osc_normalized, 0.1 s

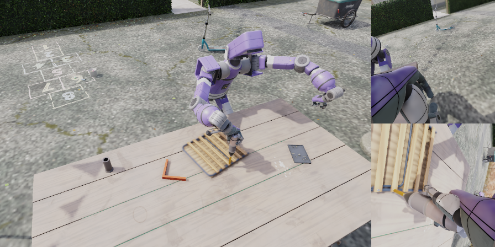R 669 -306 186, 72 27 -64, -62 68 -40, 0, tips 70 93 79, 21 42 89, 5 40 76, -13 43 50. L 498 493 80, 5 31 -95, 99 9 8, 4, tips 18 -33 106, 18 -61 108, 7 -44 74, -10 -40 66. Base. Camera 1320 -912 1063, -70 31 -64, 42 91 -1

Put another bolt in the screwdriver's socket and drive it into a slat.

[-0.009, -0.003, 0.000, 0.000, 0.000, 0.000, 1.00, 0.000, 0.000, 0.000, 0.000, 0.000, 0.000, 0.000, 0.000, 0.000, 0.000, 0.000, 0.000, 0.000, 0.000, 0.000, 0.000, 0.000, 0.000, 0.91, 0.000, 0.000, 0.000, 0.000, 0.000, 0.000, 0.000, 0.000, 0.000, 0.000, 0.000, 0.000, 0.000, 0.000, 0.000]
